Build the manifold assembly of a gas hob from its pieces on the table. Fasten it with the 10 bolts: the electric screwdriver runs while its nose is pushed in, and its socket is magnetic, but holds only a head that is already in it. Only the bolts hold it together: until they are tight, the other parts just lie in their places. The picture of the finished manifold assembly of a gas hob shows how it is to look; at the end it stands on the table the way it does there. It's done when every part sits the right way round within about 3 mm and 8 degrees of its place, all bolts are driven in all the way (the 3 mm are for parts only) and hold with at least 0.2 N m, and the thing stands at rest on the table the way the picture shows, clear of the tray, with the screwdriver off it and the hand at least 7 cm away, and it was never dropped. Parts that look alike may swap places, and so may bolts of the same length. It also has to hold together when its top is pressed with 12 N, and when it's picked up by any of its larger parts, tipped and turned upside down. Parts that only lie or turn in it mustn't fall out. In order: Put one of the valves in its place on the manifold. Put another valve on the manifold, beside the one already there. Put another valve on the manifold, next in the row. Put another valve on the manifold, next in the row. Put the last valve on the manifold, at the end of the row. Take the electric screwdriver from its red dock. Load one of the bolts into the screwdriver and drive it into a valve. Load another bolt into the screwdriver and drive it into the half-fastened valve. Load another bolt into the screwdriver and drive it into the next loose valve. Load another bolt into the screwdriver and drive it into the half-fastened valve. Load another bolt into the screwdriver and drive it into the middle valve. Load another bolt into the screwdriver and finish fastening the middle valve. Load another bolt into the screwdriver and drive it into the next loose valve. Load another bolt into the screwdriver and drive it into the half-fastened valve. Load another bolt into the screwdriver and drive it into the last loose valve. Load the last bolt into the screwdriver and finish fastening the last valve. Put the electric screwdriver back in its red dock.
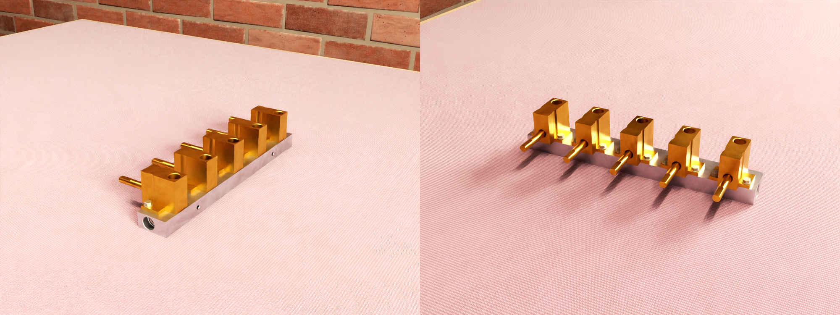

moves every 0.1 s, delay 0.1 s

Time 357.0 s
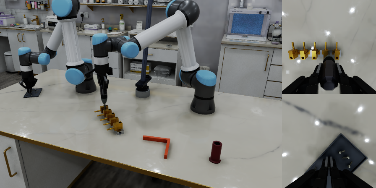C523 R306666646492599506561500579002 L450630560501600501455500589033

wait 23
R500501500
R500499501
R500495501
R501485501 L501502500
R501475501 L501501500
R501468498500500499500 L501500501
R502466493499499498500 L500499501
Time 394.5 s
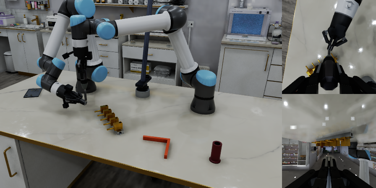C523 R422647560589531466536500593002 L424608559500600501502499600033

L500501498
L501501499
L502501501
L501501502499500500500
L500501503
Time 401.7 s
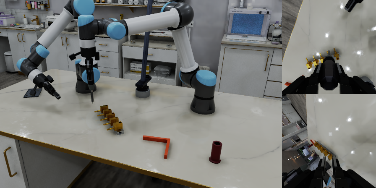C523 R380642571574555462479574564017 L436608553500600501486499599033

R479497510489491512500 L512501497500495500500
R479496510490491512500 L512501497499495500500
R479496511490491512500 L512502497500494499500
R479497512490491512500 L511501497500494500500
R479497511491490512500 L511501497500495500500
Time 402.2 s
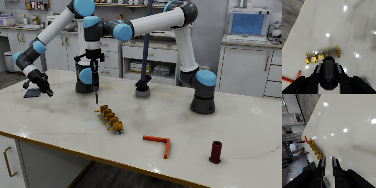C523 R368640577567563461452577542017 L442609552500600500475500597033

R479497511492490513500 L512502497500495500500
R478498513492490513500 L513502497500494500500
R478501514492489512500 L513504497500494499500
R478503514492489512500 L512503498500494499500
R477504515492489513500 L512503498500495500500
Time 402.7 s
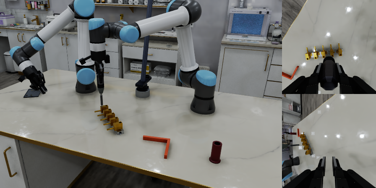C523 R356640584559572462429568518017 L449611550500600500465500594033

R478505517493488513500 L512502497500495500500
R478505517494488513500 L511503497500495500500
R478505517494488512504 L510504498500495500500
R478504517495488512500 L508506499499496500500
R477504519495487512500 L506507499
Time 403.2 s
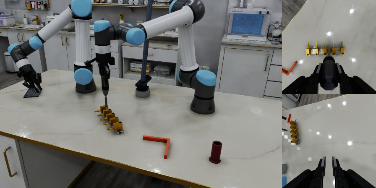C523 R344643594549580465414550493020 L455614549500600500457500590033

R476504521496487513500 L503507498500499500500
R478504522496487512500 L502507498
R478504522496486512500 L500507499
R479503522497486512500 L499507501
R479502523498486512503 L500507501
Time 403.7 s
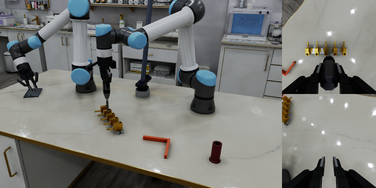C523 R331645606539587469410528466021 L455618548500600500456500590033

R479502525499486512500 L501505500
R479502526499485511497 L501504500
R480501526499485510500 L500503500
R480500528500484510500 L500503500
R481501528501484510500 L500503500
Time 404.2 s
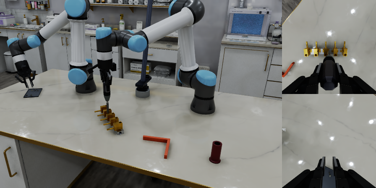C523 R320645620528593476420509441019 L456621548500600500456500590033

R483503527501485509500 L500503500
R486505526501486508500 L500503500
R491510521502489507500 L500503500
R496518514502492505500 L500503500
R500525507501495503500 L500503500
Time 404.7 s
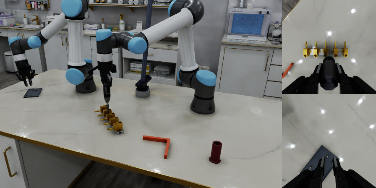C523 R313650633520597483435500424019 L456623548500600500456500590033

R503527500 L500502500
R504522497501499501500 L500502500
R504515497 L499501500
R503508499
R501503500 L500499500
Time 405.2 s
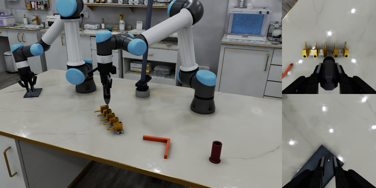C523 R315660632520597485437500422019 L455625548500600500456500590033

hold
hold
hold
hold
hold
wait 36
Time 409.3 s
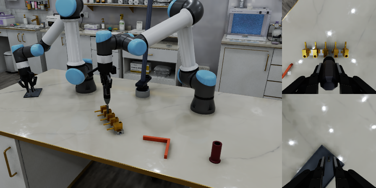C523 R315660632519597485437500422019 L456625548500600500456500590033

hold
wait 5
R500500500500500500503
R500501500500500500503 L500500500
R500502500500500500495 L501501499
R500504500 L501502498
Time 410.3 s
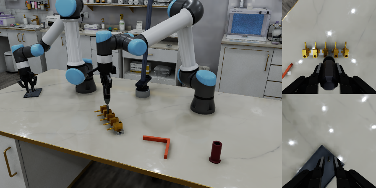C523 R315660632519597485437500422022 L456625548500600500456500590033

R500505499500499500496
R500505499 L500501500
R501505500500499501500 L500502501
R501505500
L499500500
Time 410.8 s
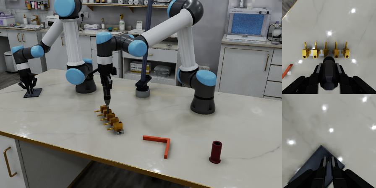C523 R315663632519597485438500421010 L456627548500600500456500590033

R500501499
R500500500500500500503
R500500500500500500503
R500500500500500500495
hold
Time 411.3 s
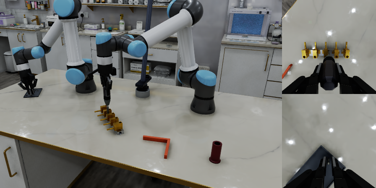C523 R315663632519597485438500421013 L456627548500600500456500590033

hold
hold
hold
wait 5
L500499501
R500501500 L500500501
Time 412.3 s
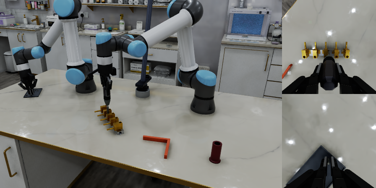C523 R315664632519597485438500421008 L456627548500600500456500590033

L500502500
R501502500 L501504500
R502503500 L501505500
R502504500 L500504500
R501503500 L499503500
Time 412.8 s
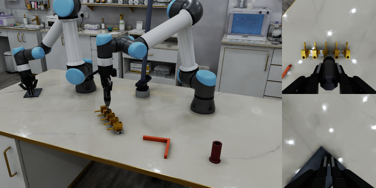C523 R316665632519597485438500421008 L456628548500600500456500590033

R500503499 L500504500
R500502499
hold
R501501500 L500503500
R501502500 L500504500
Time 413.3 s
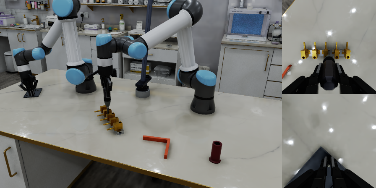C523 R316666632519597485438500421008 L456629548500600500456500590033

hold
L500504500
R501501500500500500492
hold
L500504500
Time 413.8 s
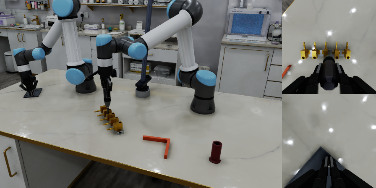C523 R316666632518597485438499421003 L456629548500600500456500590033

hold
hold
hold
hold
hold
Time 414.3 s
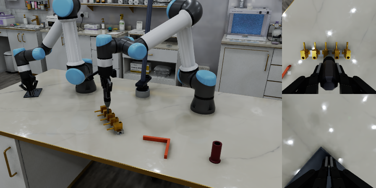C523 R316666632518597485438499421002 L456629548500600500456500590033

L500504500
hold
L501504500
L501504500
hold
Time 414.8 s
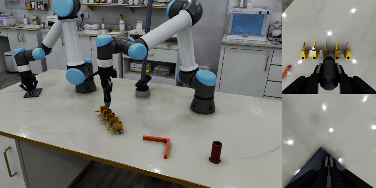C523 R316666632518597485438499421002 L456630548500600500456500590033

L500504500
hold
L500504501
L500504501
hold
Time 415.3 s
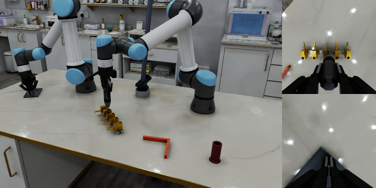C523 R316666632518597485438500421002 L456630548500600500456500590033

L500504500
hold
hold
hold
hold
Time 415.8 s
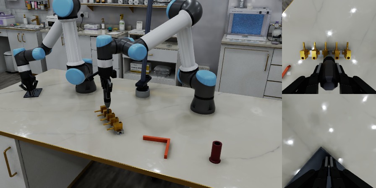C523 R316666632519597485438500421002 L456630548500600500456500590033

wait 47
R500501500
R500499500
R499495500 L500503500
R498485501 L500502500
R497476502 L500501500
R497468501500501499500 L501501500
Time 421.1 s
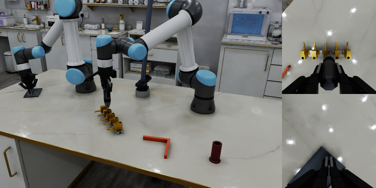C523 R315660632518597485438499421002 L456630548500600500456500590033

R500465497500502498500 L501500500
R503469490500505497500 L500499500
R507479483499509496500 L499499500
R511491477499513494500 L499498500
R513500473499515493500 L500497500
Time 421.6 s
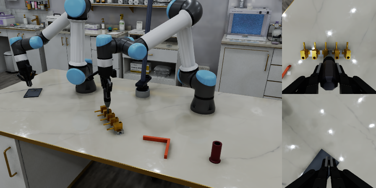C523 R318647625521596482428503430002 L456629548500600500456500590033

R516505471499516493500 L500495500
R517505470499517492500 L500494500
R518504472500517492500 L500494500
R519504473500517491500 L500495500
R520504473500517491500 L500494501
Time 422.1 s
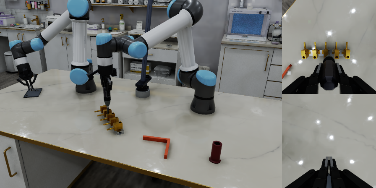C523 R327649610529592474412515456002 L456627548500600500456500590033

R520503473501516490500 L500494501
R520502473502516490500 L500492501
R521501474502516490500 L500490501
R522501475502515489500 L500488501
R523502477503515489500 L500487500
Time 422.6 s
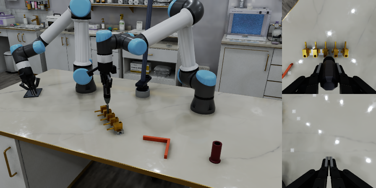C523 R339650595537587468407534485002 L456623549500600500456500590033

R523503479503515489500 L500486500
R523503479504515489500 L500484500
R522502481504514488500 L498483500500499500500
R522501483505514488500 L496482500
R523500484505513488500 L494484501500498500500
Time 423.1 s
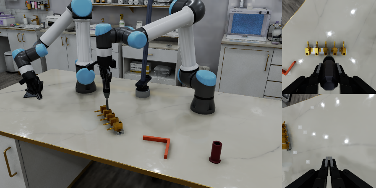C523 R351651585546581465416553513002 L455615549500600500455500589033

R525500483506513488500 L491486501500497500500
R526500483506513488500 L487488502500496500500
R526500484506513488500 L485490503501495500500
R525499485507512488500 L484492503500495500500
R523498486508512488500 L484492503500495500500
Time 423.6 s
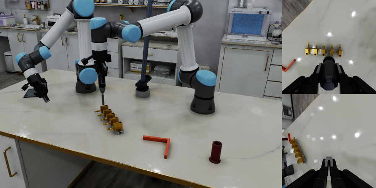C523 R365651576555575463436566539002 L448609550500600500448500586033

R523498487508512488500 L484492503500495500500
R524499489508511488500 L485491503500495500500
R523499490508511488500 L486491504500495500500
R522499491509511488500 L486491504500495500500
R523499491510511487500 L485491504500495500500
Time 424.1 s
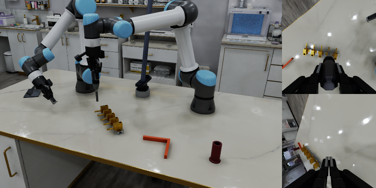C523 R378651570562568462462569562002 L440604552500600500440500580033

R524498490510510488500 L484492504500494500500
R525498491510509488500 L485492506501494501500
R525499491510510488500 L486493507501495501500
R524498492510510488500 L486493506500495500500
R524497493511509488500 L484493506500494500500
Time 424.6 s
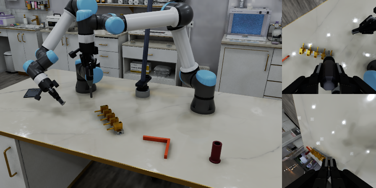C523 R391650564570561463491560580002 L432601555500600500432500574033

R524498494512509488500 L484493506500494500500
R523499495512508489500 L485493507500495500500
R523498495512508489500 L487494506500496500500
R523497496512508489500 L490496505500496500500
R523497497512508489500 L494499503
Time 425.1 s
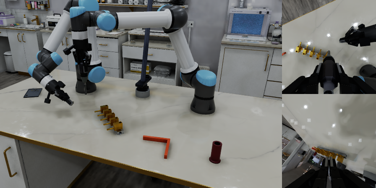C523 R404648562576554465515539591002 L424598558500600500426500567033

R524497498513508488500 L497502501
R522498499513507489500 L500504500
R522498500513506489500 L500505500
R520499501512506490500 L500504499500499501500
R517499500511505492500 L499503499
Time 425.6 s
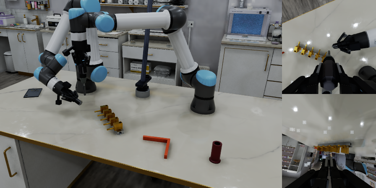C523 R417647561582546467532510594002 L423600558500600500425500566033

R513499499508503494500 L500502500500500500500
R509499499505502496500
hold
hold
hold
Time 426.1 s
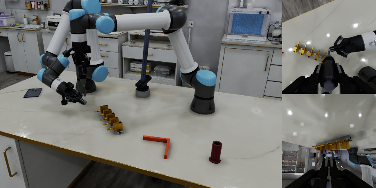C523 R421647561584544468536500593002 L423601558500600500425500566033

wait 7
L500501500
L500504501
L500507501
L499510502
L499511502
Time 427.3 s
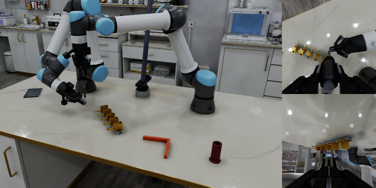C523 R421647561584544468536500593002 L423604559500600500425500566033

L500511502
L500507501
R500499500 L500503501
L501502500
L501501500
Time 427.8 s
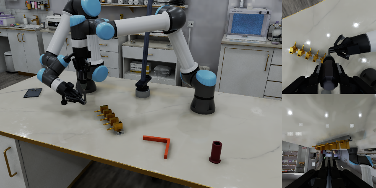C523 R421647561584544468536500593002 L423608559500600500425500566033

L500501499
L499500499
L500500499
L501500500
L501500501
